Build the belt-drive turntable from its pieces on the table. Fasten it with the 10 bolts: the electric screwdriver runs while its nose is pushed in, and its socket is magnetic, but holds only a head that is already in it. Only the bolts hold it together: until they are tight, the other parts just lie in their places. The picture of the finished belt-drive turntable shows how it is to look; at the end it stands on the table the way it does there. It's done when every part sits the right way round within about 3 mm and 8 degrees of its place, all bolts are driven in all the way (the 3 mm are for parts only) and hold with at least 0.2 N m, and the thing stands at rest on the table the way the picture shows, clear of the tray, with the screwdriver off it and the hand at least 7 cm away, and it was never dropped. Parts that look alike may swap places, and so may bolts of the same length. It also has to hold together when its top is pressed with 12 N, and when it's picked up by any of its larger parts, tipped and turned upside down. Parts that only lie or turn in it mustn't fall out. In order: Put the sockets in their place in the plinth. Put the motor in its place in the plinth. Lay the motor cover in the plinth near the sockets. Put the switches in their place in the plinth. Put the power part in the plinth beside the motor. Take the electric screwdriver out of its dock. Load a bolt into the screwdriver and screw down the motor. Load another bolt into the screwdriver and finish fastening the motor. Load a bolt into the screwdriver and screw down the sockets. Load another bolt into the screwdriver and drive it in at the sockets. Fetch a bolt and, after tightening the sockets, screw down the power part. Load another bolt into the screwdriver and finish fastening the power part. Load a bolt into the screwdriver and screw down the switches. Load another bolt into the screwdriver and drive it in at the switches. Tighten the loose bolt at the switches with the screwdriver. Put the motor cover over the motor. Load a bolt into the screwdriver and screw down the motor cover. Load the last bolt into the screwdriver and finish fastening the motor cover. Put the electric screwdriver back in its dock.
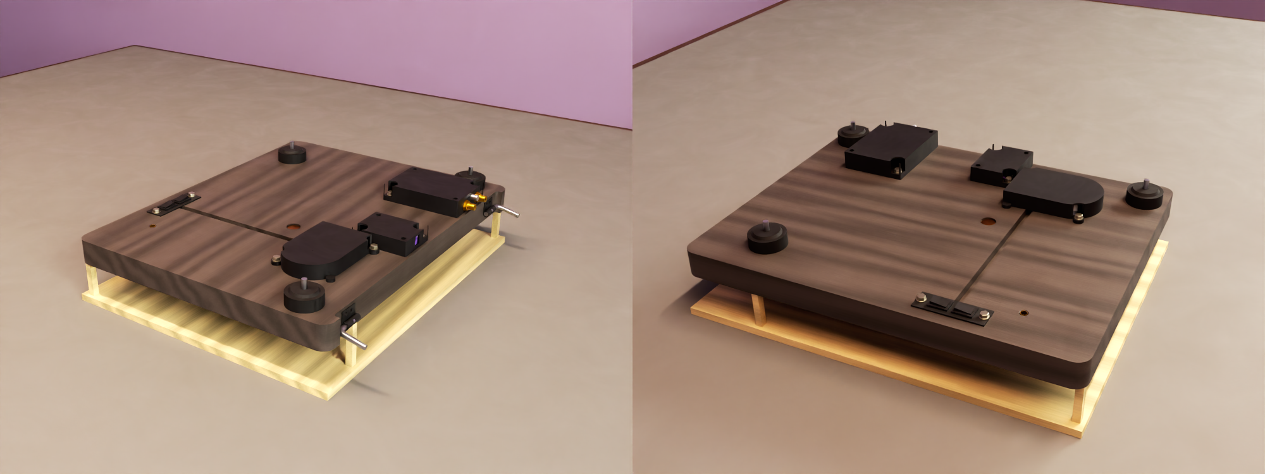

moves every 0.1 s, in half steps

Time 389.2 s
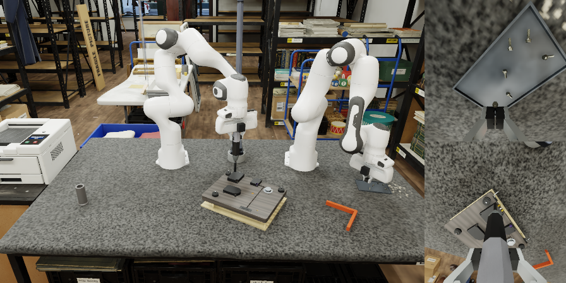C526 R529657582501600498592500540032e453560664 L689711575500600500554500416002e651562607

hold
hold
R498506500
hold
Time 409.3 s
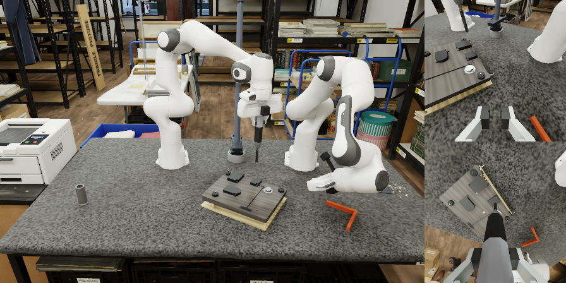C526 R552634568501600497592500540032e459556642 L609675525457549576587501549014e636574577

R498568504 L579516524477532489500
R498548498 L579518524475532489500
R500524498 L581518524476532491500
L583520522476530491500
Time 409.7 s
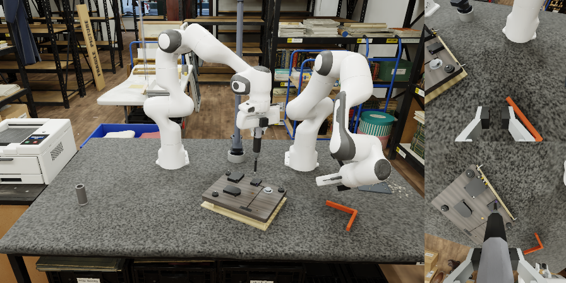C526 R551645568501600498592500540032e460555638 L624678530475562575595501531014e635569583

L583520520476530493500
L579520516476532495500
R500498500 L577520516474532495500
L577518518474532497500
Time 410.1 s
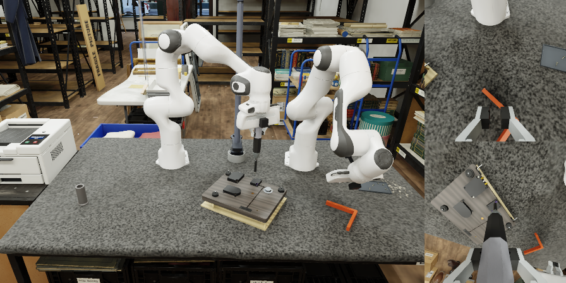C526 R551646568501600498592500540032e460555638 L643683534494576565600501507014e635565590

L577518520474530499500
L579518522474530501500
L579518524474530501500
L581518526474530503500
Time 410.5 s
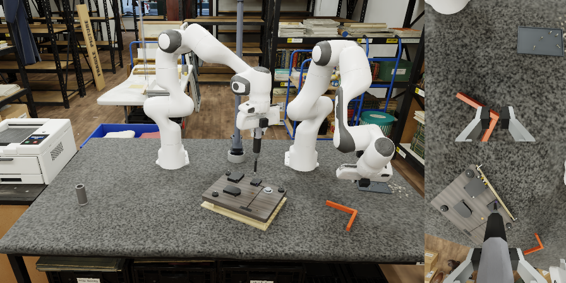C526 R551646568501600498592500540032e460555638 L659687539506586551599501486014e635561599

L578520530474532503500
L578520534474530505500
L570520539474530507500
L564518543474530509500
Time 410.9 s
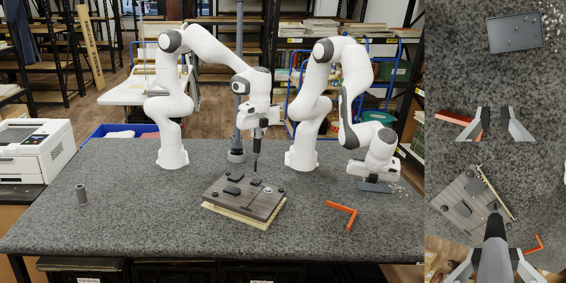C526 R551646568501600498592500540032e460555638 L675691546512594533593501464014e637558606

L558516549476530509500
L555514555478530511500
L549516560478530511500
L547518564479530513500
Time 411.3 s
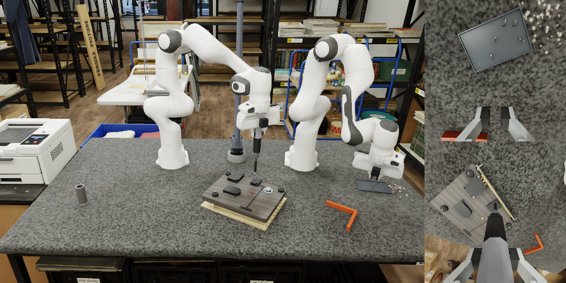C526 R551646568501600498592500540032e460555638 L685694555510598518584501446014e638557613

L543526568481528515500
L543534572483526515500
L537546566486520511500
L529556553492512506500e557522473
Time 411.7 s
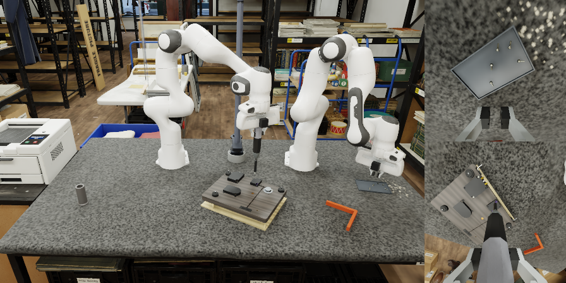C526 R551646568501600497592500540032e460555638 L696701571501600501570500429014e644558613

L517556531
L509548514500502502500
L502532502500500500500
hold
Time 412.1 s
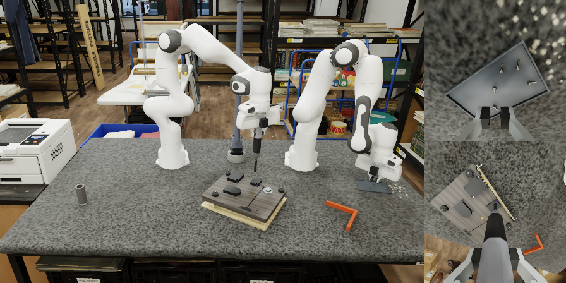C526 R551646568501600497592500540032e460555638 L698710576499600500568501427014e654563608

hold
hold
L500500500
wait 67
R500500500 L500502500500500500495
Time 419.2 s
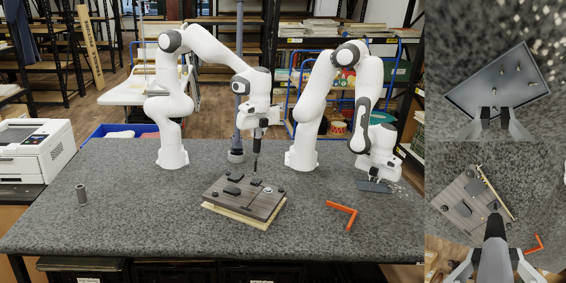C526 R551646568501600497592500540032e460555638 L698711576500600500569500427014e655563607

R502508500 L500512500500498500500
R502518500 L502520500500496500500
R502520500 L500524500
R500516500 L500520500
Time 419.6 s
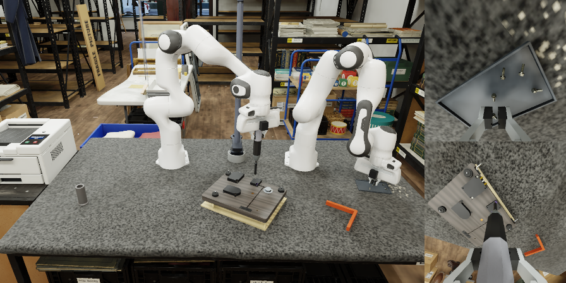C526 R552649568501600497592500540032e461555636 L698715576500600500570501428007e658565605

R500514502 L498518500
R500512502 L500512500
R500510502 L498510500
R502506500 L500506500
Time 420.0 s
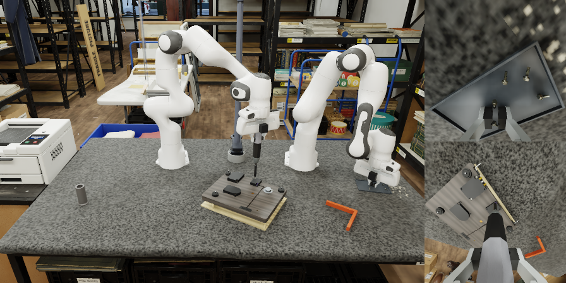C526 R552652569501600498592500540032e461555634 L698717576500600500570500428007e660567603

R502506500 L500506500
R502504500
R500502500
L498500500
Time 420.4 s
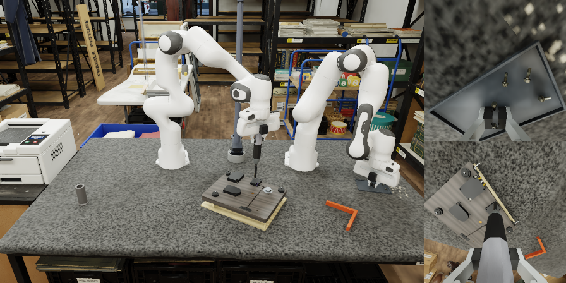C526 R552653569501600497592500540032e461556633 L698718576500600500570500428007e661568602

hold
L500500500500500500497
R500498500
R500500500
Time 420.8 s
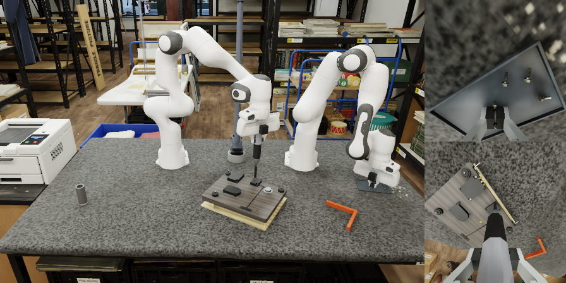C526 R552653569501600497592500540032e461556633 L698718576500600500570500428002e661568602

hold
hold
R502498500 L498500502500500500497
R502500500
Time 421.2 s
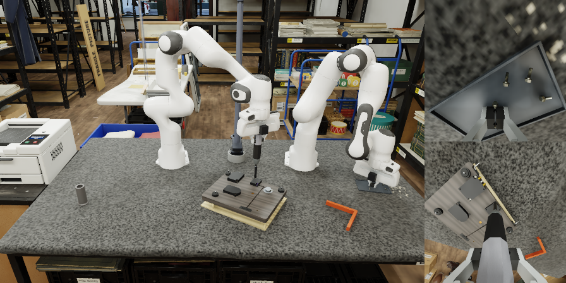C526 R552654569501600497592500540032e461556633 L698718576500600500570500428002e661568602

L500500500
R500500500 L502500498500500500504
hold
hold
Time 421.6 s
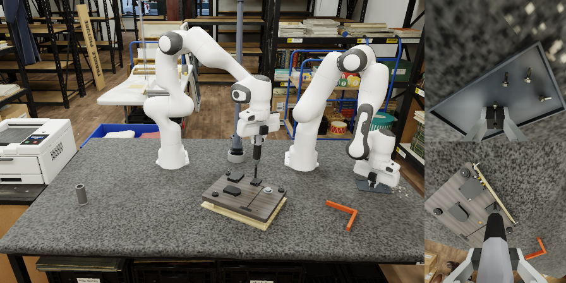C526 R552654569501600497592500540032e461556632 L698718576500600500570500428002e661568602

R500498500
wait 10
R498498500
hold
R500500498
R500502498
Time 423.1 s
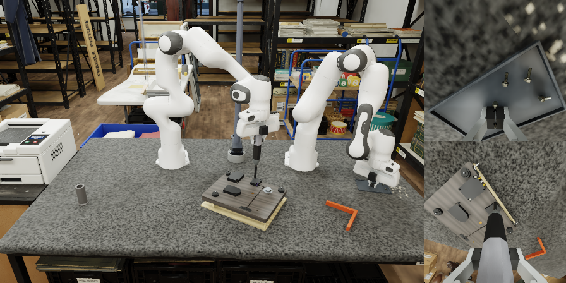C526 R552655568501600497592500540032e461556632 L698718576500600500570500428002e661568602

R500504498
hold
hold
hold
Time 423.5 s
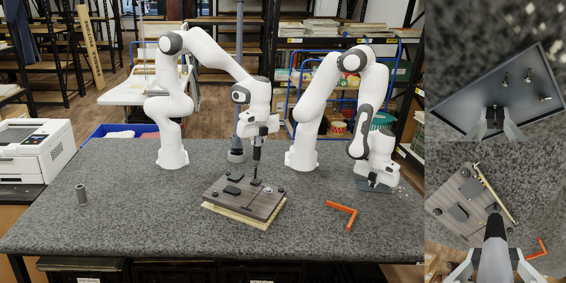C526 R552655568501600498592500540032e461556631 L698718576500600500570500428002e661568602

hold
hold
hold
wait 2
R500500500
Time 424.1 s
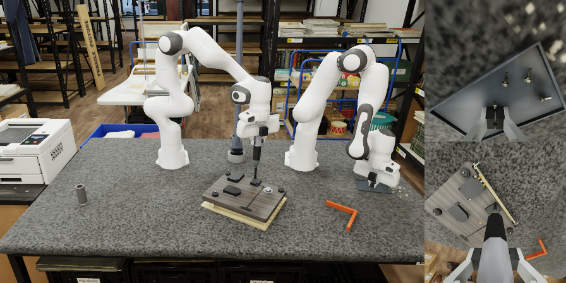C526 R552655568501600498592500540032e461556631 L698718576500600500570500428002e661568602

R500504500
R502508500
R500510502
R500508502
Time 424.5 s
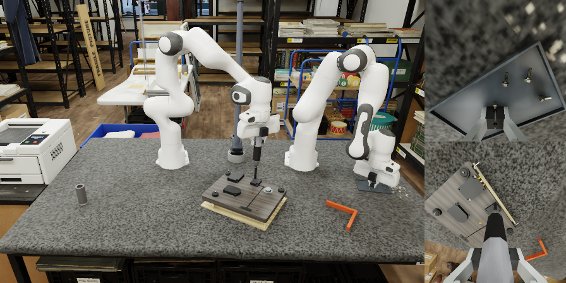C526 R552656568500600498592501540032e462556631 L698718576500600500570500428002e661568602

R500508502
hold
hold
R500506500
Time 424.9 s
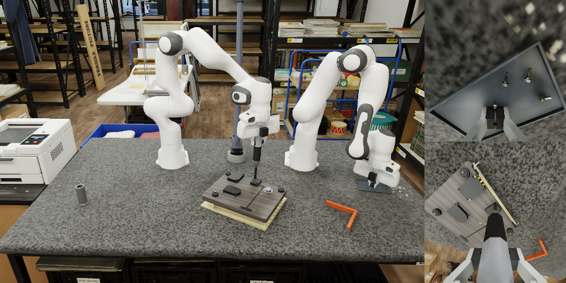C526 R552656568500600497592501540032e462556630 L698718576500600500570500428002e661568602

R498506500
hold
R498502500
R500496500
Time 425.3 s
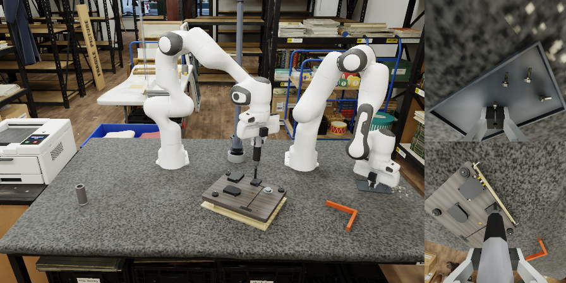C526 R552656568501600498592500540032e462556631 L698718576500600500570500428002e661568602

hold
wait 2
R500500500
hold
hold
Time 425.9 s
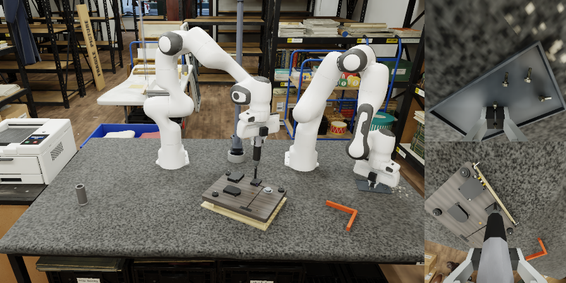C526 R552656568501600498592500540032e462556631 L698718576500600500570500428002e661568602

hold
hold
hold
hold
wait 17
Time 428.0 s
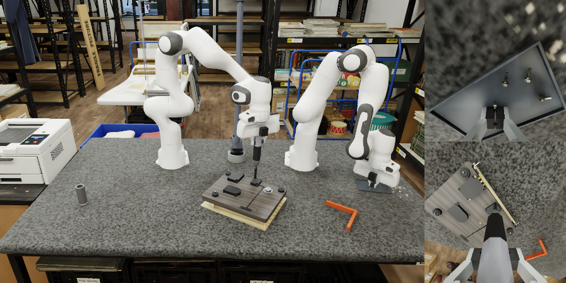C526 R552656568501600498592500540032e462556631 L698718576500600500570500428002e661568602

R500502500 L500488502
R500506500 L500470502
R500510502 L502442502
R498510502 L500420502
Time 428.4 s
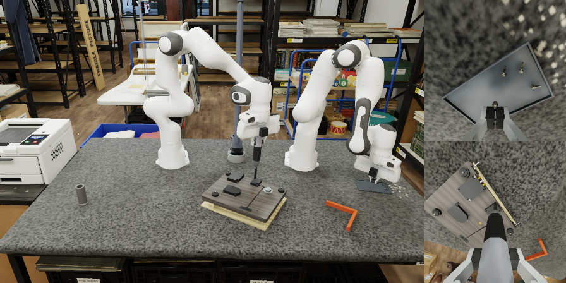C526 R552656568500600497592501540032e462556630 L698710576500600500570500428002e656564607

R498510502 L498404500500498500500
R498508500 L494398496502496498500
L487396489506490496500
L479398483512484491500
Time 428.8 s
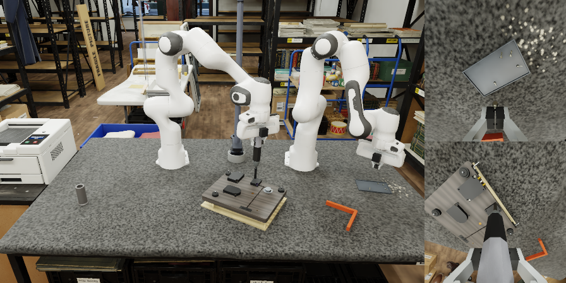C526 R552657568501600497592500540032e462556630 L697692575502600501573499431002e635555622

L467410478516476489500
L457424474519472487500
R498508500 L444446467521472487500
R500508500 L436466457521472487500
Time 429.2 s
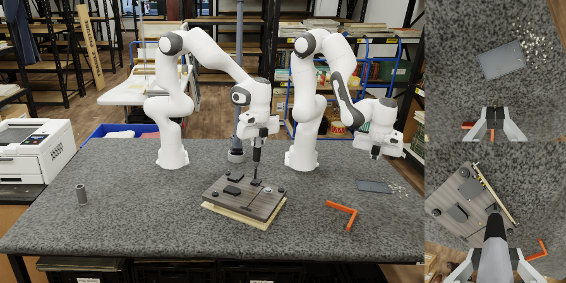C526 R552657568501600498592500540032e462556630 L686675569510598517586500449002e618554631

L428484453524472489500
L426494453524470489500
R498506500 L422500458524470491500
L420500464524472493500
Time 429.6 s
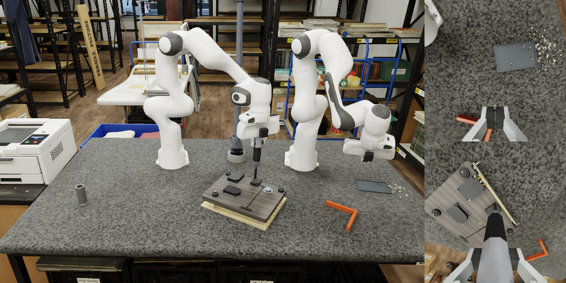C526 R552657568501600498592500540032e462556630 L671673560512593535595499469002e617554627

R498506500 L418498468524472495500
L416496470526470497500
L417498472526470499500
L417498474526470499500
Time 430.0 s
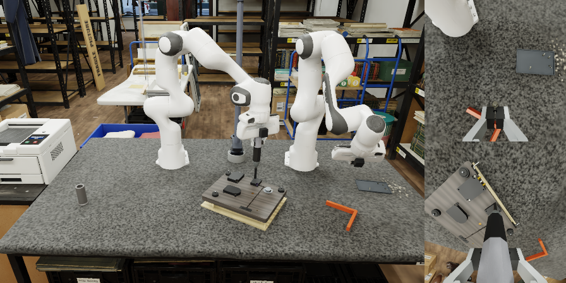C526 R552657568501600498592500540032e462556630 L654673554506585552599499490002e622555619

L417498478526470501500
R500508500 L415496480526470501500
L413498480526470503500
R498508500 L413498480526470505500
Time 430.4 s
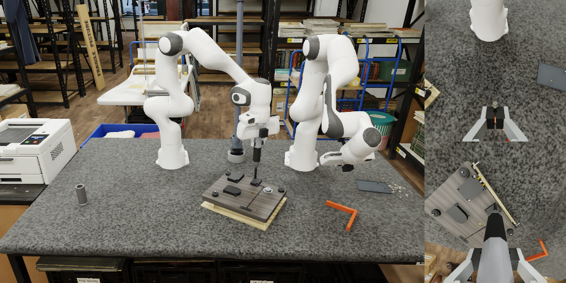C526 R552657568501600498592500540032e462556630 L636672550493575566599499512002e628557609

L413498478526470507500
L415498474524470507500e541524442
L414496470524470509500
L414492466525468511500
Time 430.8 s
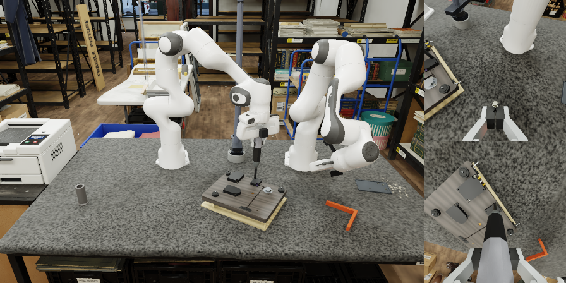C526 R552657568501600498592500540032e462556630 L619671544475562574595499532002e636561597

L412492466525468513500
L414494468525468513500
L414498468523470513500
L418500464523470515500
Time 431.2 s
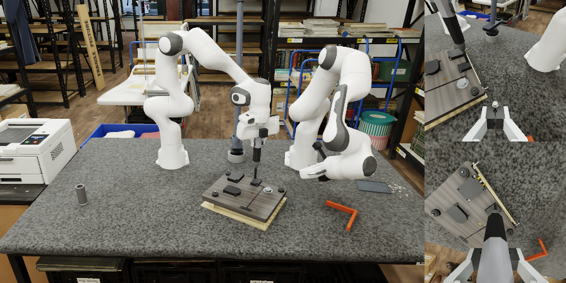C526 R552657568501600498592500540032e462556630 L601670537454547576585499552002e641567587

L418500460521468517500
L418498458519466517500
R500506500 L416494458519468517500e518532467
L418492460519468519500
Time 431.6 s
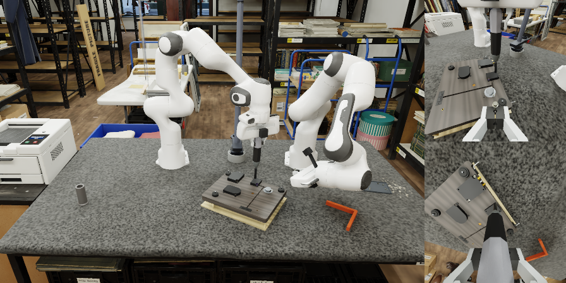C526 R552657568501600498592500540032e462556630 L584669529434530569572500569002e644574579

L420494458517468519500
L418498456515468519500
L416498456513472517500
L418496456511476516500
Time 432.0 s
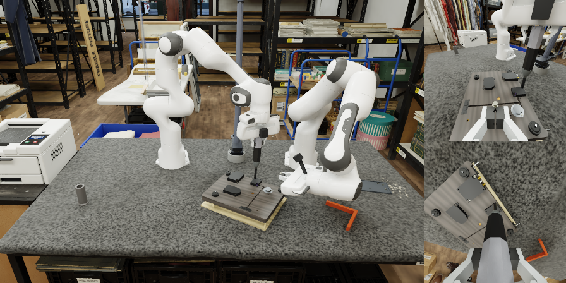C526 R552657568501600498592500540032e462556629 L567668520419514557557500582002e646581573

L430494463506484510500
L449498472504490506500
L469498483
L488500493
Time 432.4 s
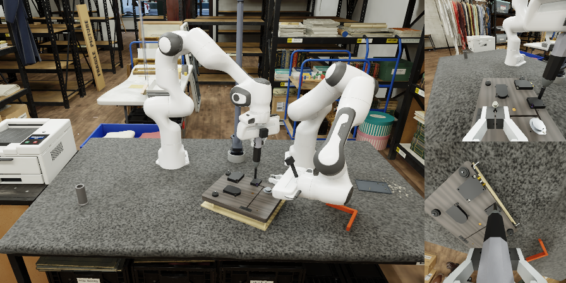C526 R552657568501600498592500540032e462556629 L558667515415509552552500585002e644585569

hold
hold
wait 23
R500496500
R500480502
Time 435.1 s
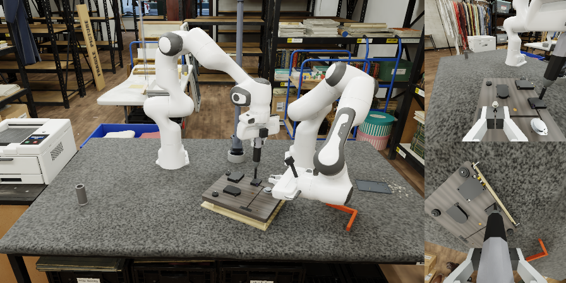C526 R552657568501600498592500540032e462556630 L558667515415509552552500585002e644585569

R500450500
R500418498
R500396496 L498500500
R502394498
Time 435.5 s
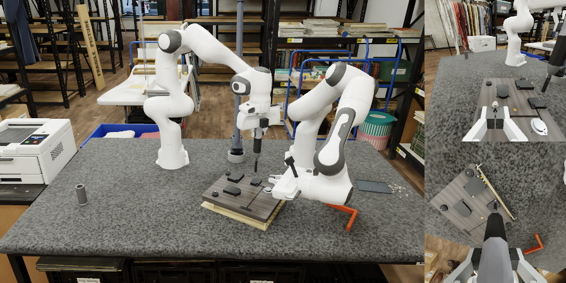C526 R552643568501600497592500540032e460555639 L558667515415509552552500585002e644585569

R502394492
R503394484
R504396468
R506400450
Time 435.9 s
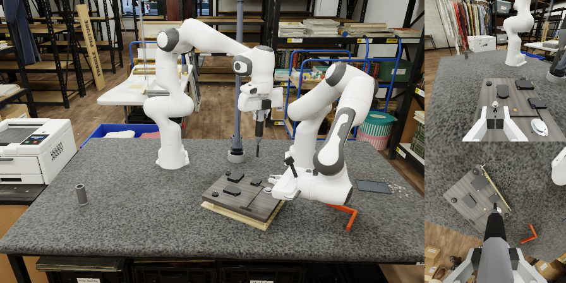C526 R552624566501600497592500540032e459555641 L558667515415509552552500585002e644585569

R507418430
R506438416
R509460403
R513476395
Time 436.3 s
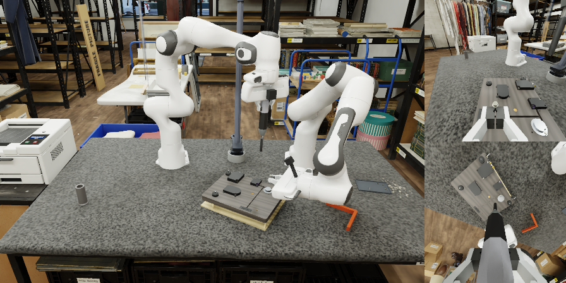C526 R554608548500600497592501540032e460556626 L558667515415509552552500585002e644585569

R515490395
R513496395
R513498401
R512500407
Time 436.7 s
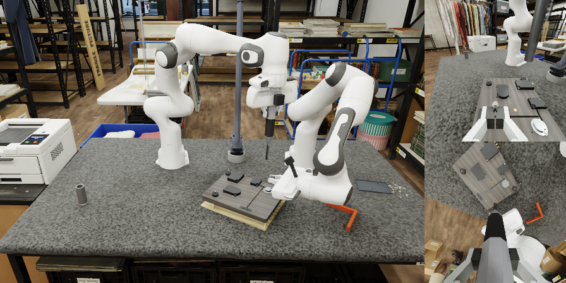C526 R557607526500600498592501540032e464562603 L558667515415509552552500585002e644585569

R511502427
R508504448
R507502472
hold
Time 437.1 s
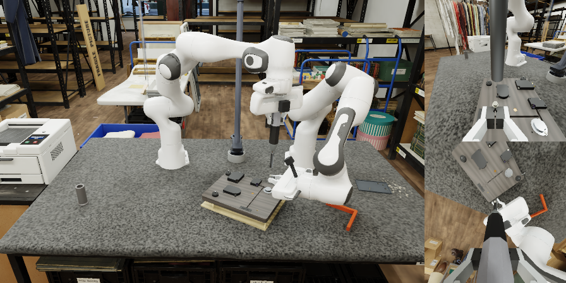C526 R558608514501600498592500540032e467569593 L558667515415509552552500585002e644585569

R500498500
hold
hold
hold
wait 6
